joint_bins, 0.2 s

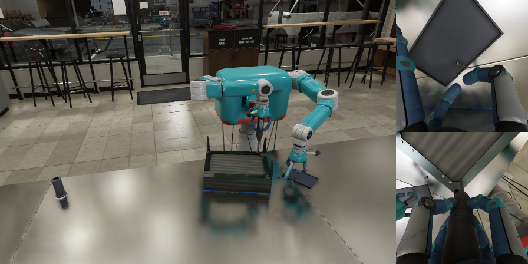R joints 98 43 -72 107 104 -90 -79, 394 -83 226, -2 1 -100, -96 29 2, 25, tips 0 -19 122, 18 0 122, 0 19 122, -19 0 122. L joints 88 22 -88 63 -86 75 91, 538 57 49, 0 0 -100, 83 56 0, 8, tips 0 11 111, 94 0 110, 0 -11 111, -96 0 108. Torso joints 387. Base. Camera 1484 -544 793, -89 12 -45, 15 99 -3

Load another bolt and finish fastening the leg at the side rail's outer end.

128 128 128 128 128 128 128 21 128 128 128 128 128 128 128 128 129 128 128 128 128 128 128 128 128 128 128 16 128 128 128 128 128 128 128 128 128 128 128 128 128 128 128 128
